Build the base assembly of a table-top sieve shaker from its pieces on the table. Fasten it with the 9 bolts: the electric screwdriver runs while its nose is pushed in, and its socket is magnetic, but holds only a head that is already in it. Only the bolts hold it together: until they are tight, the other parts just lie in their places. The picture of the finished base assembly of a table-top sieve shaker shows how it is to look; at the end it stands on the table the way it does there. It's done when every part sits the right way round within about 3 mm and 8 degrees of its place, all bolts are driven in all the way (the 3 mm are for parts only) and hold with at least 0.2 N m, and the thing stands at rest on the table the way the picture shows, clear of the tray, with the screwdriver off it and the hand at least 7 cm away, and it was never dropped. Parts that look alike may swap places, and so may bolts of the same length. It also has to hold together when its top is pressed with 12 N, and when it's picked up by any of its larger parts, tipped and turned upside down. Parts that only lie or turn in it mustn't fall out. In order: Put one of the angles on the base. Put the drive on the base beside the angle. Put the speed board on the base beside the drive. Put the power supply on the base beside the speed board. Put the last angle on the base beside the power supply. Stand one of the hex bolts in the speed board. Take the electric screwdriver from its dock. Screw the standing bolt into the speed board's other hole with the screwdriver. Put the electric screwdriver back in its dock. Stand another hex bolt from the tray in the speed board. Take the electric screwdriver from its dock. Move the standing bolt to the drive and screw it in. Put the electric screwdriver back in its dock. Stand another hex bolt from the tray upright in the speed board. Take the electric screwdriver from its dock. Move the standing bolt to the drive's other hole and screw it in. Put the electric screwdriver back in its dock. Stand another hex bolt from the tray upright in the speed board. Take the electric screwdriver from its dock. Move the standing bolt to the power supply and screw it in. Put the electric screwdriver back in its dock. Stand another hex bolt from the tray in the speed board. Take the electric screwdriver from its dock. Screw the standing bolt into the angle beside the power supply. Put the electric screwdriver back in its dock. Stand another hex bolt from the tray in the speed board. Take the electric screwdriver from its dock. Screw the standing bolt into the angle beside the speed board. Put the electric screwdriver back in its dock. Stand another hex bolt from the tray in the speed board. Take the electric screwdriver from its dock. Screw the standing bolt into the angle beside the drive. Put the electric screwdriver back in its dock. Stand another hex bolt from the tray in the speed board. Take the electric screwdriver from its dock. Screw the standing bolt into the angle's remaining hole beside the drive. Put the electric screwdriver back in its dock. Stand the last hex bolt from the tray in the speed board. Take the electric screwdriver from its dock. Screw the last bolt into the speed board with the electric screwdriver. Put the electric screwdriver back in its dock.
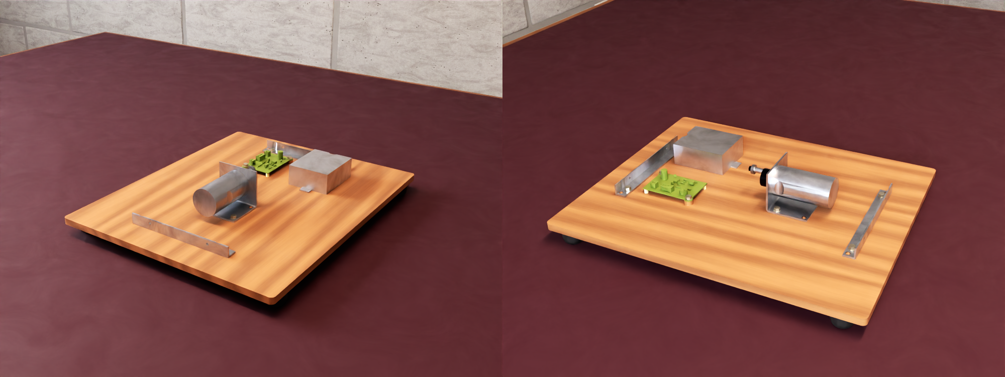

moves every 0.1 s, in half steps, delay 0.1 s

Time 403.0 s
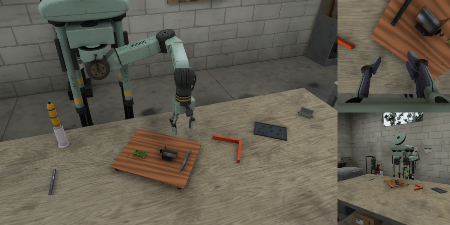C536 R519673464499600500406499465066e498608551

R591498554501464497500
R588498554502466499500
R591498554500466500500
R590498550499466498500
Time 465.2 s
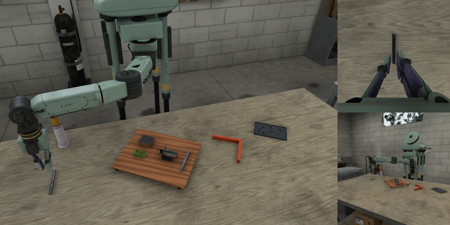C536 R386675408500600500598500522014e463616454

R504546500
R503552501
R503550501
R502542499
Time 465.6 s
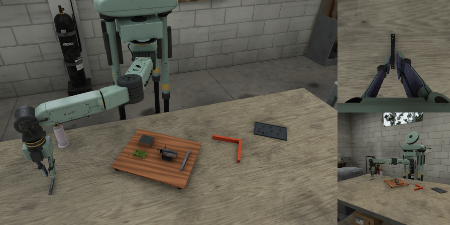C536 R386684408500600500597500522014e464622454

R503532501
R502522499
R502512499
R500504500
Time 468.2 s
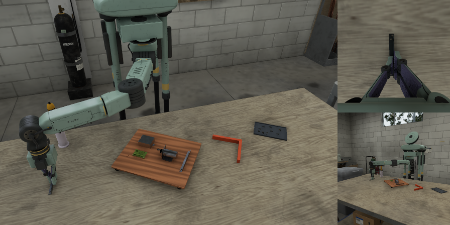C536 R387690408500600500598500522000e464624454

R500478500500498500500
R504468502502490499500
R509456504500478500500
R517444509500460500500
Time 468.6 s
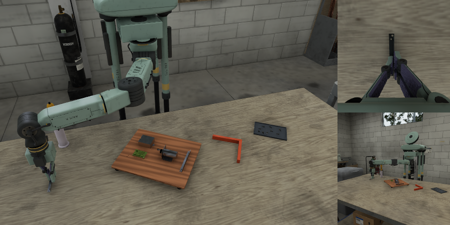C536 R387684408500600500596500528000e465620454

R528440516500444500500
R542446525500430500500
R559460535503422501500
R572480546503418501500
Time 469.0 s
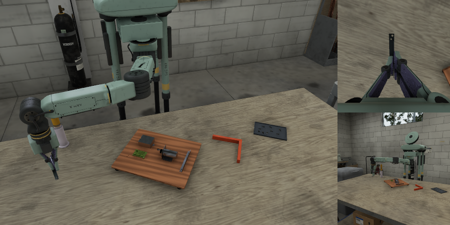C536 R396672413499600499570501572000e477613455

R582492552502416499500
R588498554502416499500
R590502553503416501500
R590504550503416501500
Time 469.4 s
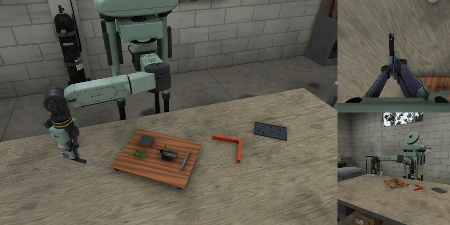C536 R412671423499600499521501598000e498607461

R590504550502416499500
R593500551502416499500
R592496549503416501500
R593496551503416501500
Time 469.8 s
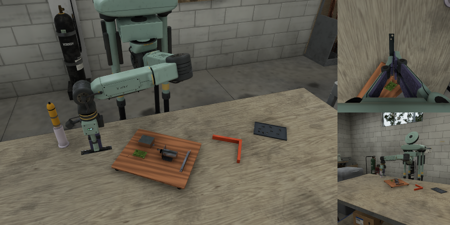C536 R432671433500600499460501591000e517602472

R589500551502418499500e578494564
R581508550502426499500e573516560
R576518544502436499500
R562522536502452499500
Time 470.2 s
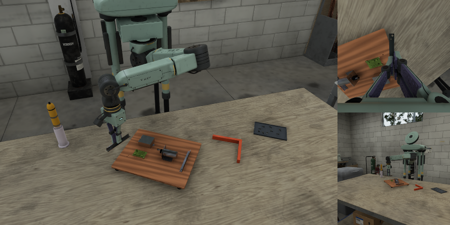C536 R453672445500600499413500549000e533602486

R543522526502468499500
R523520517500484500500
R511518507500494500500
R504510502
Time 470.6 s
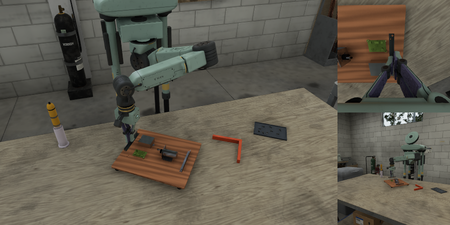C536 R459676449500600500406500535000e538602492

hold
hold
hold
hold
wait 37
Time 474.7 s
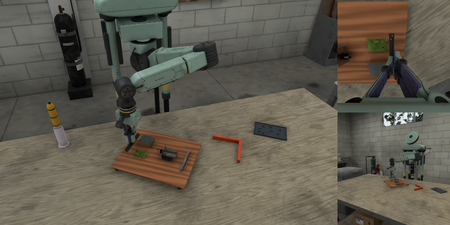C536 R459677449500600500406500535000e538602492

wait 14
R500502500
R499512503
R499520503
R498524501
R498524501
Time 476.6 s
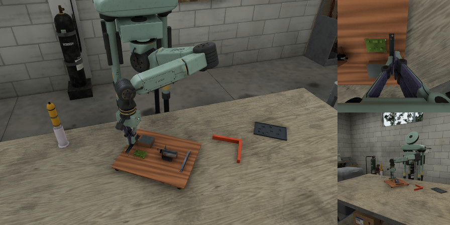C536 R459681449500600500406500535000e538604491

R498520501
R500512500
hold
hold
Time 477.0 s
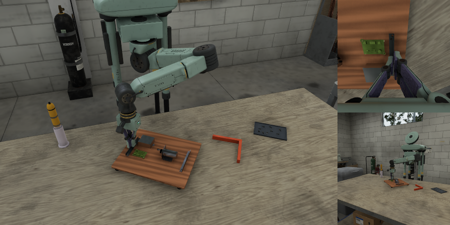C536 R459684449500600500406500535000e538605490

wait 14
R500502500
hold
R500504500
R500504500
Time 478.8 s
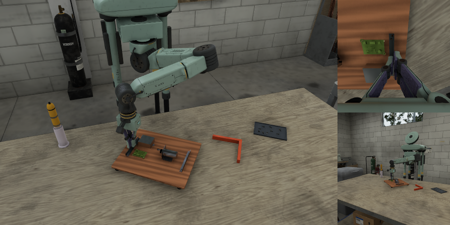C536 R459684449500600500406500535000e538605490

hold
R498502501
hold
hold
hold
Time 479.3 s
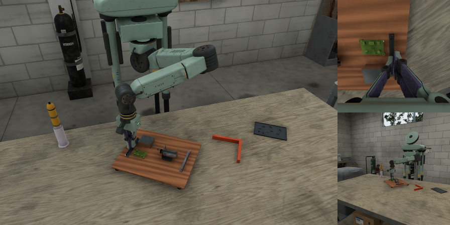C536 R459685449500600500406500535000e538606490

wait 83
R500502500
R499502498
hold
hold
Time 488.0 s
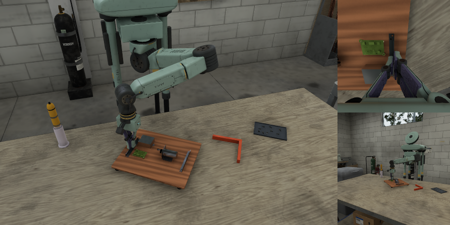C536 R459685449500600500406500535000e538606490

hold
hold
hold
hold
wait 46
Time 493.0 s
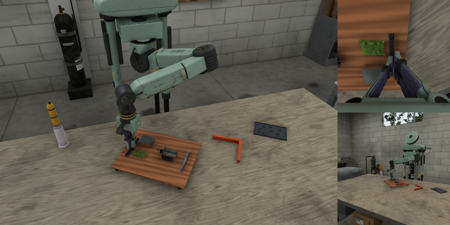C536 R459685449500600500406500535000e538606489

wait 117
R500502500500500500514
hold
R500500500500500500507
R500496500
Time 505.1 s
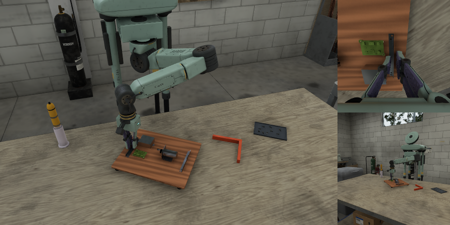C536 R459685449500600500406500535021e538606489

R501494502
R503488501
R503480501
R510470501500496500500
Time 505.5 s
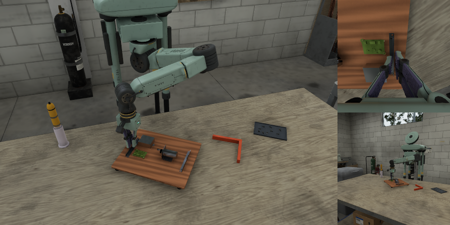C536 R459682449500600500406500535007e538604490

R522462506500492500505
R540462510500488500500
R558466513500484500500
R576478517500480500500
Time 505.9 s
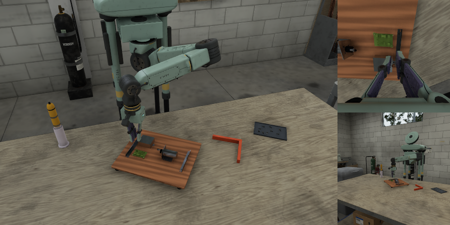C536 R468674451500600499404500526012e543600500

R590490518502478499500
R599496520502476499500
R601498521500476500500e535510590
R602498522500476500500
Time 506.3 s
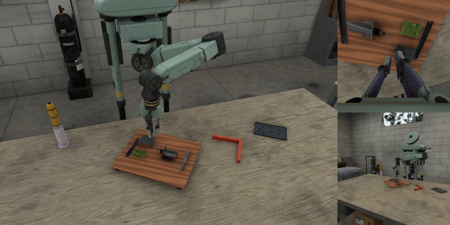C536 R489673455500600499400500509012e552601519

R601500523502478499500
R602502525502478499500
R599504524500476500500
R602504525499476498500
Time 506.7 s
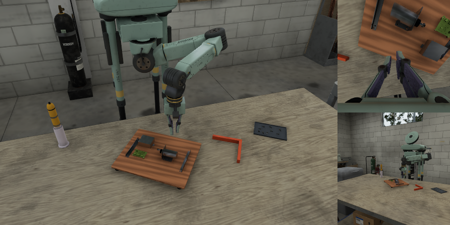C536 R511673460500600500400499491012e556602538

R601500523501478497500
R607498522502476499500
R608496519502476499500
R608496519500476500500
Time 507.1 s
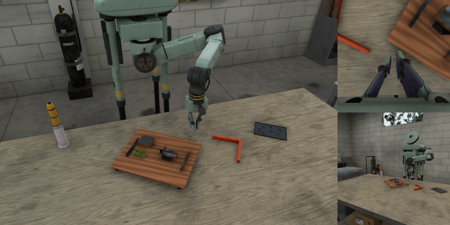C536 R533673465500600500403500474012e556604552

R608496519499476498500
R607502522501476497500
R607506522501476497500
R602508522500478500500e499518519
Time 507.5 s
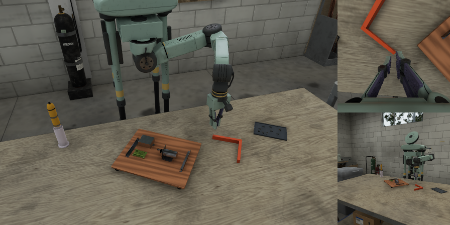C536 R560673469500600500411500455012e555605559

R605506523500476500500
R606504520501476497500
R604502517501478497500
R605500519499476498500
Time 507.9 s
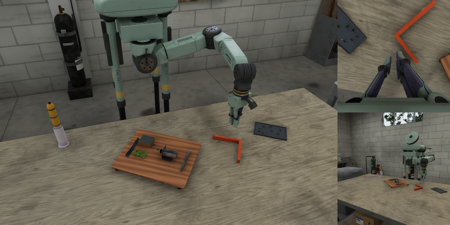C536 R580674473500600500419500442012e556608560

R605498519499476498500
R604498521501476497500
R602502522501478497500
R592514521499480498500
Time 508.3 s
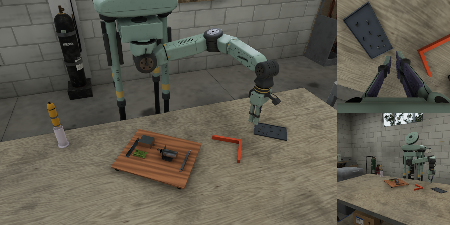C536 R605674478499600500432500427012e557611555

R582526518499484498500
R563538515501488497500
R540546510501492497500
R520540503
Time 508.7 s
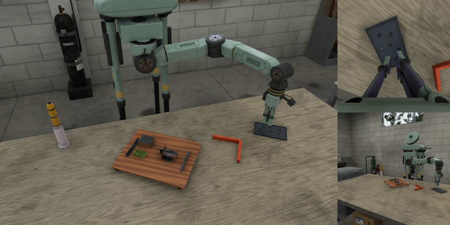C536 R617681481499600500438500422012e559616550

R509532500
R502518499
hold
hold
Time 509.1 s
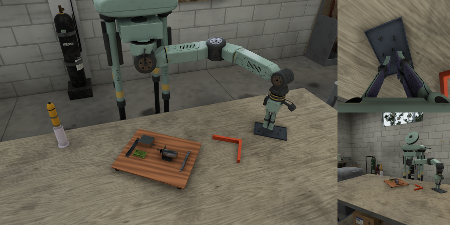C536 R618686481500600500438500422012e559619549

hold
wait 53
R505506497500498500500
R509510495500494500500
R510512494498492501500
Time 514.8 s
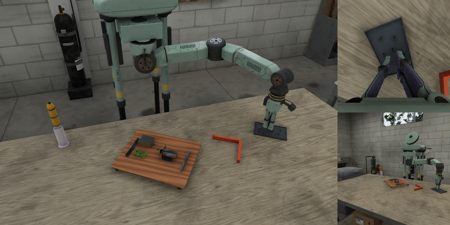C536 R618686481500600500439500421012e559619548

R509512495498494501500
R505512497500496500500
R502512499
R501510502
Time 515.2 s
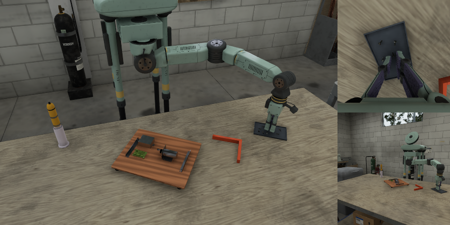C536 R620689480500600500442500418012e559621547

R499508503
hold
R499504503
hold
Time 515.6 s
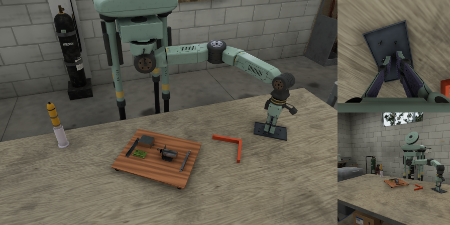C536 R620691480500600500442500418012e559622547

R500502500
R499502498500500500495
hold
hold
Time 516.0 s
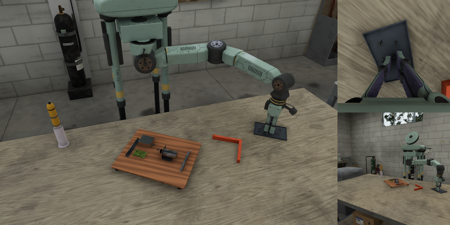C536 R620691480500600500442500418010e559622547

hold
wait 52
R500498500
R502494499
R499486498
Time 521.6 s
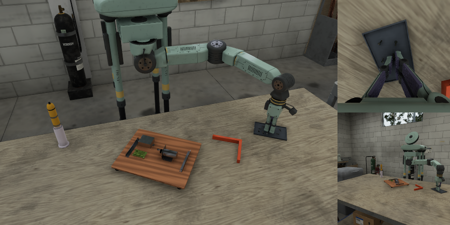C536 R620690480500600500442500418006e559622547

R495476496
R488466491
R478460485
R463462475
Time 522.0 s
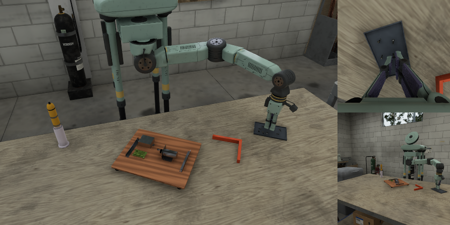C536 R616683478500600500442500418006e559618547

R447468463
R434478452
R425490444
R420496440
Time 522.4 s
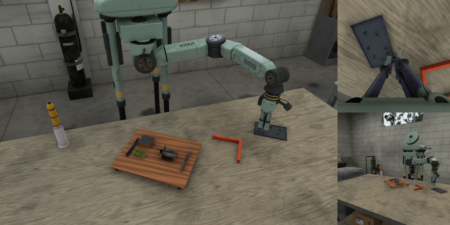C536 R603679469500600500442500418006e558613547

R421500441
R421500441
R419500442501498502500
R417498443
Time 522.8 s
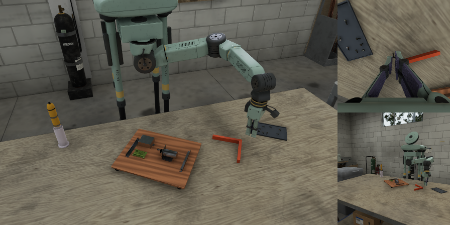C536 R586679457500600500443500418006e558611542

R420498444
R422498443498500501500
R420500440e499502457
R416502437
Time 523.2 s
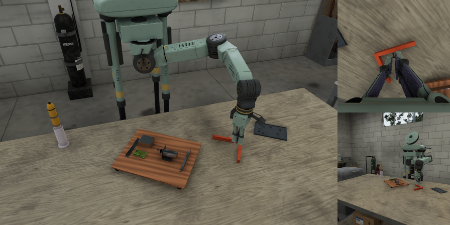C536 R568678444500600500443500418006e557610534

R414504438
R416504442500498500500
R414500441
R416496442
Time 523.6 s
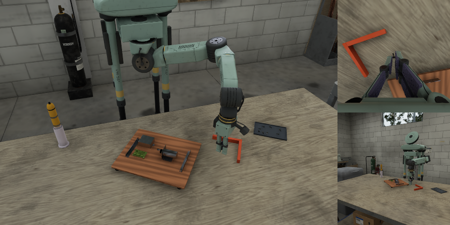C536 R549679431500600500444500417006e555610521

R418494441
R421498441
R417502439
R415504440
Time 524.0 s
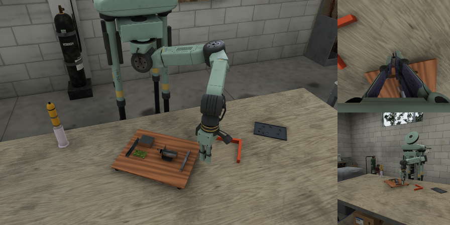C536 R531678418500600501444500417006e549609506

R418504441
R421502441
R424502439
R435508450500498500500
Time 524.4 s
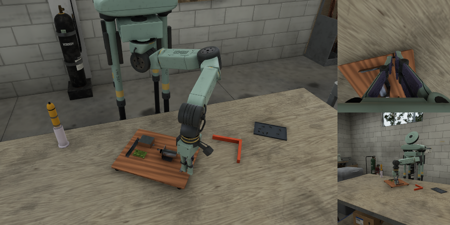C536 R511679404500600501444501417006e540610491

R448514461
R466516473
R479512484
R492508493
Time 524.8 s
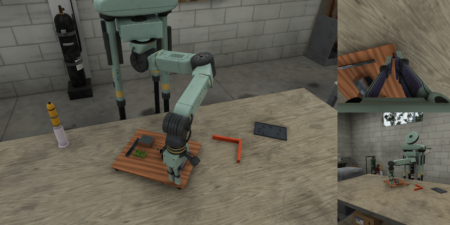C536 R505682399500600501444501417006e535612484

hold
hold
hold
hold
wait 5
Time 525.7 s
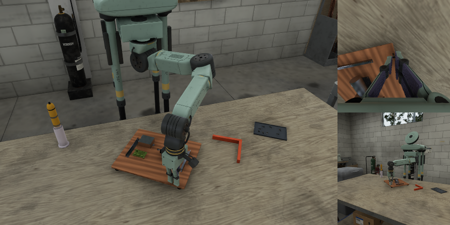C536 R504683399500600501444501417006e535613484

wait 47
R500504500
R502510499498498501500
R501512497
R502510499
R502508499
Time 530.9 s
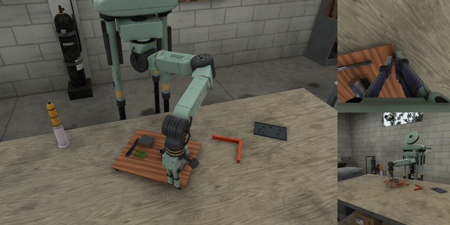C536 R505684399500600500445500416006e535614484

R502508499
hold
R500504500
hold
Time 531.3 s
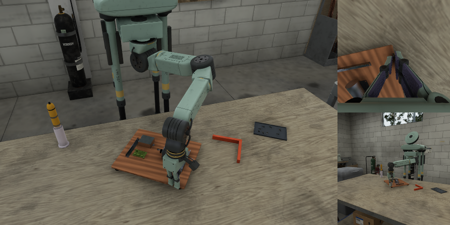C536 R505686399500600500445500416006e535614484

R498502501500500500507
R498502501
hold
hold
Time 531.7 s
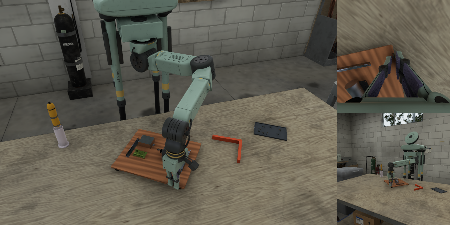C536 R505686399500600500445500416013e535614484

hold
R502498499500490500500
R503496501502478499500
R501496502502472499500
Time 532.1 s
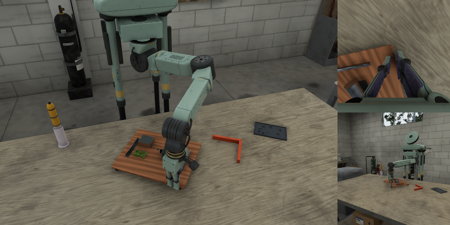C536 R505686399500600500452500412014e535614483

R501498502500472500500
R503498501498480497500
R505498497497490490500
R506498494493498483500
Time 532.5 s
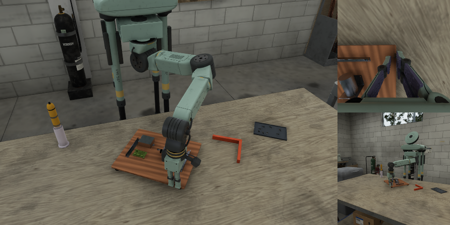C536 R506685399503600499466501406014e535612483

R506498494492500477500
R505498497490500471500
R502498496488500467500e483476491
R502498496486500464500
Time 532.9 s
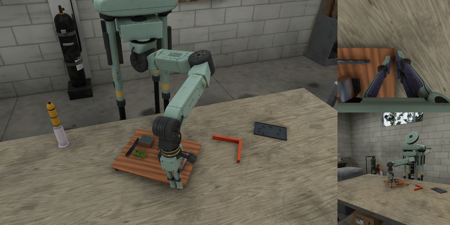C536 R507685398520598493466500406014e532607482

R502498496488500463500
R502498499488500463500
R498498501488500463500
R495500503488500463500
